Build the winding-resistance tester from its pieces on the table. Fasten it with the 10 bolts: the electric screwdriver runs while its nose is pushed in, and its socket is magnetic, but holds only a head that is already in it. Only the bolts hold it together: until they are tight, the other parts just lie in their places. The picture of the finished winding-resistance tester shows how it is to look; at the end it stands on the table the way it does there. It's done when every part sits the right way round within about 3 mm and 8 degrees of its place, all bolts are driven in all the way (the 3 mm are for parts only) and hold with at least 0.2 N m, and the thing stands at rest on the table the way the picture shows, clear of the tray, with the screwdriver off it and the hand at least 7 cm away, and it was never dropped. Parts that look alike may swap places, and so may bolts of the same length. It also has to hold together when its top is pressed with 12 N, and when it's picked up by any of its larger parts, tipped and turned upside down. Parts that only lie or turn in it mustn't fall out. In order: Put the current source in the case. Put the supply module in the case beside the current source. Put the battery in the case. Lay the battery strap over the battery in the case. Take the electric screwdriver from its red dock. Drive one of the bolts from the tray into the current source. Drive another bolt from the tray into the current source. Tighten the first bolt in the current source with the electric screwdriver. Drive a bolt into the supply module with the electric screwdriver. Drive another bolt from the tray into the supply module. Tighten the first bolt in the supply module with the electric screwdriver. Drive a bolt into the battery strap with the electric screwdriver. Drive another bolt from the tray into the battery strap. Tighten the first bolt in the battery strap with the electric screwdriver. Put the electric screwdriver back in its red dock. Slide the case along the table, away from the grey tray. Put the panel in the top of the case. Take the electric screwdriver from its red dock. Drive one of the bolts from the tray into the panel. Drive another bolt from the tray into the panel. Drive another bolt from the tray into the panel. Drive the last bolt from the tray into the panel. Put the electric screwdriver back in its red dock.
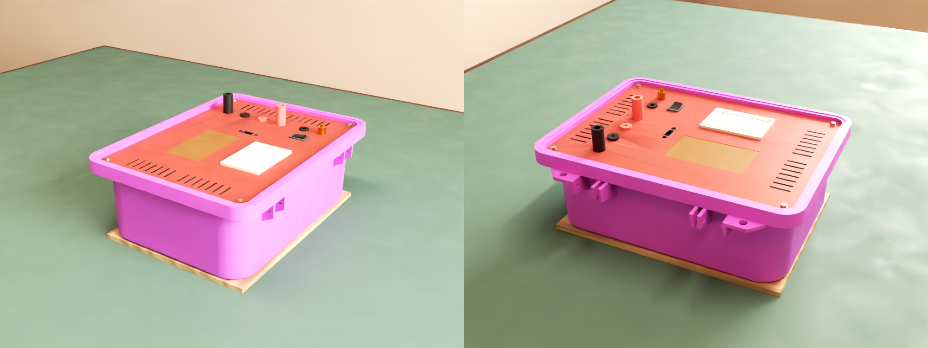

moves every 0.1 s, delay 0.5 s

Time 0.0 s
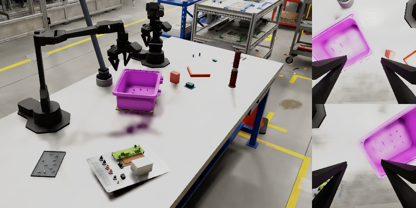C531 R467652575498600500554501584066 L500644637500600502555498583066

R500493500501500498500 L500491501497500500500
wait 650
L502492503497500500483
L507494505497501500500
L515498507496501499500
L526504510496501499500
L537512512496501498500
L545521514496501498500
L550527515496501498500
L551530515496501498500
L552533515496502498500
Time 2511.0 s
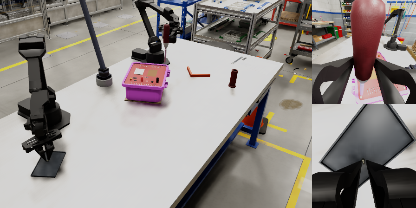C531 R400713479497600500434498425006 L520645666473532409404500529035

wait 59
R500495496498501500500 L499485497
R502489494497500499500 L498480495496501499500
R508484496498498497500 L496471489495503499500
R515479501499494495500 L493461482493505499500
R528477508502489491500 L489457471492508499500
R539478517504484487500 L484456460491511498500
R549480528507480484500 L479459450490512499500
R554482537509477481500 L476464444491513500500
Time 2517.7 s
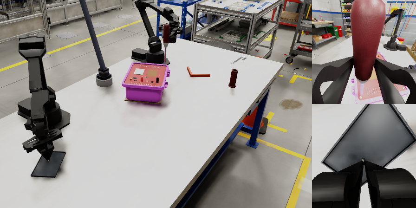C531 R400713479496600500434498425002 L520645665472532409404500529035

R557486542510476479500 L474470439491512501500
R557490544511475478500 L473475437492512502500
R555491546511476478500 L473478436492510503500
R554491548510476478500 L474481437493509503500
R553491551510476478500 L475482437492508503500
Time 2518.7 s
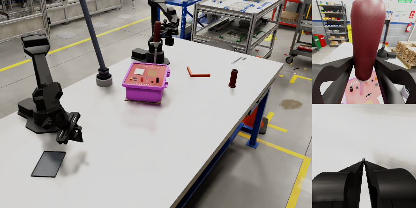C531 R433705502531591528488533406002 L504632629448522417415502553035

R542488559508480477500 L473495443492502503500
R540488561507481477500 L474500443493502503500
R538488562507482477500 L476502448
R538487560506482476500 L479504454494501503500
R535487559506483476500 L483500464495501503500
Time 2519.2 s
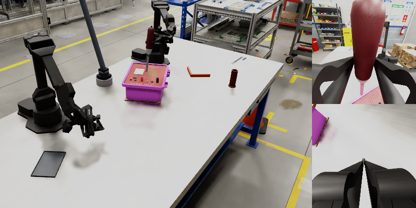C531 R452701522544576548530538412002 L494634606442516420420502559035

R532486560506484476500 L487496474
R529484562506485477500 L492488485
R526483564506486477500 L495481493
R523482563505487478500 L497477497
R520481558505489479500
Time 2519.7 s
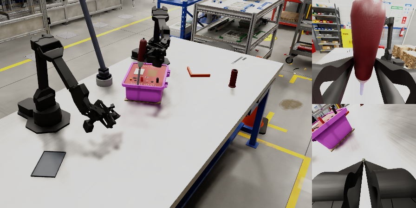C531 R468698544550557566562529427002 L485644586440513421421501561035

R517478548504491482500 L498472501
R513474536503494485500 L499470503
R510475523 L500468503
R508479512
hold
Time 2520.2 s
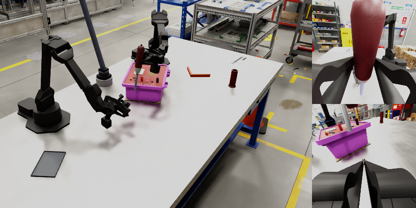C531 R478695568549538578582511444002 L483648581439513422421499561035

R506484502
L500467503
hold
hold
hold
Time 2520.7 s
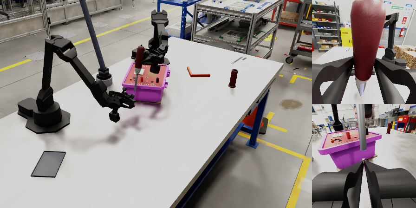C531 R481690579547530583586502450002 L483649581439514422421499561035

hold
hold
hold
hold
hold
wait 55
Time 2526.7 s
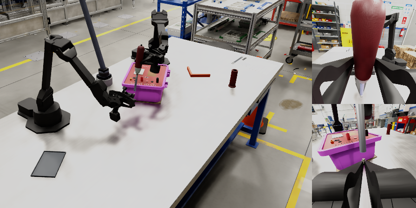C531 R481689579548530583586501450002 L483648581439514422421499561035

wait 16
L500470503
R504485502 L500472503
R505483503 L500476502495500501500
R505480503 L499479502496500501500
R506479504 L499482502
R505481503500499496500 L499483502497500500500
R505483503
hold
hold
hold
hold
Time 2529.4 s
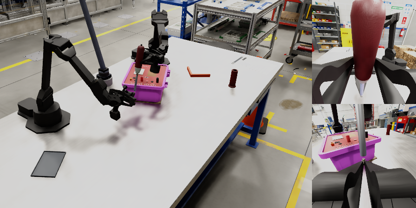C531 R482688580548530582586502449002 L483648581439513422421500561035

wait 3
R504486502
R505485501
R505484501
R506483501
R505482501
R505481501
R505478501
R505476501
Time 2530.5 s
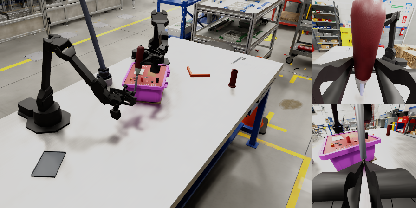C531 R482687580548530583586502450002 L483649581439514422421500561035

R506474501
R507473501
R507473501
hold
hold
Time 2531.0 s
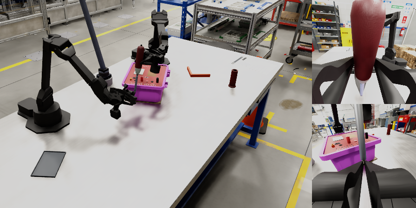C531 R482687580547531583586503450002 L483648581439514422421500561035

hold
hold
hold
hold
hold
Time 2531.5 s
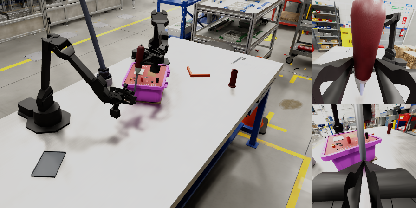C531 R482686580546532583587504450002 L483648581439514422421499561035

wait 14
R507473502
R507472502
R507471502
R507471502
R507470503
hold
hold
hold
hold
hold
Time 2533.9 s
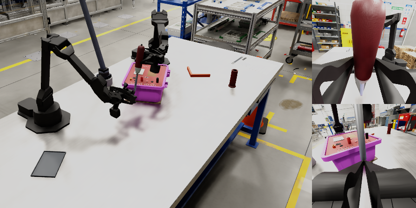C531 R482685579546533582587504450002 L483648581439513422421499561035

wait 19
R507472503
R506472503
R506471504
hold
hold
hold
hold
hold
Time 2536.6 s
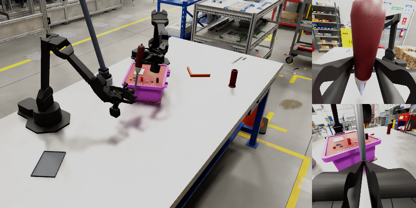C531 R482685579546533582586504450002 L483647581439513422421499561035

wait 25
R506473504
hold
hold
hold
hold
hold
hold
hold
hold
hold
hold
hold
hold
hold
hold
hold
hold
hold
hold
hold
hold
hold
hold
hold
hold
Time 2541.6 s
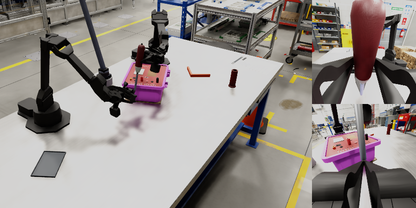C531 R482684579547533582586503450002 L483647581439513422421499561035

R505473504
hold
hold
hold
hold
hold
hold
hold
hold
hold
R505473504
hold
hold
hold
hold
hold
hold
hold
hold
hold
hold
hold
hold
hold
hold
hold
R505473504
hold
hold
hold
hold
hold
hold
hold
hold
hold
R505473504
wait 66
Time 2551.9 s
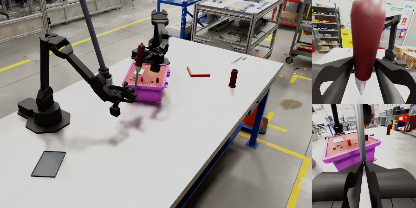C531 R482684579547533582586503450002 L483646581439512421421499561035

hold
hold
hold
hold
hold
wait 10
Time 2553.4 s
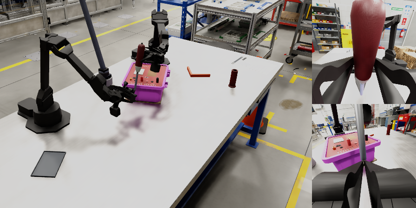C531 R482683579547533582586503450002 L483646581439512421421500561035

hold
hold
hold
hold
hold
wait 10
